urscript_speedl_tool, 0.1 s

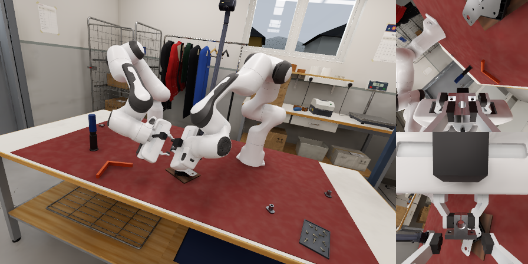R -78 387 805, 90 41 14, -22 71 -67, 55. L -50 381 791, -64 41 65, -22 71 -67, 17. Camera 576, 5 35 94, 99 -13 0

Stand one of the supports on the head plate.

speedl(in_tool([0.000, 0.000, 0.000, 0.00, 0.00, 0.00]), a=5) # right
rq_move(67) # right
speedl(in_tool([0.000, 0.000, 0.000, 0.00, 0.00, 0.00]), a=5) # left
rq_move(254) # left
